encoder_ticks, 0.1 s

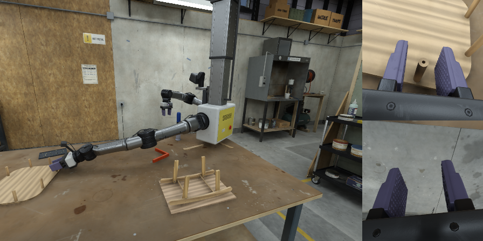R joints 106 -7 -79 85 105 -100 110, 391 164 200, 0 0 -100, 26 97 0, 44. L joints 60 81 -74 38 31 -16 -108, 409 988 44, 47 83 -30, 87 -50 0, 36. Torso joints 100. Base. Camera -615 1196 519, 61 -75 -25, -77 -64 3
3255,1967,1154,3020,3248,907,3302,44,2731,2966,1200,2477,2396,1870,816,36,100,0,0,2048

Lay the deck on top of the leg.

3255,1967,1154,3019,3248,906,3302,44,2731,2966,1201,2477,2395,1870,818,0,100,0,0,2048
